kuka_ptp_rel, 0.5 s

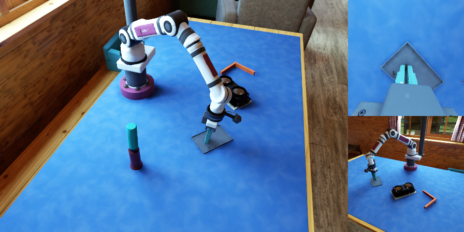R joints 28 56 78 -19 59 140, 409 -225 16, -9 0 -100, 1 100 0, 6. Camera 486 -901 814, -22 67 -71, 95 31 0

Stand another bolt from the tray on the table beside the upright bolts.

PTP_REL {A1 0.26, A2 -3.37, A3 1.76, A4 1.48, A5 0.90, A6 -2.75}
GRIP(0.0)
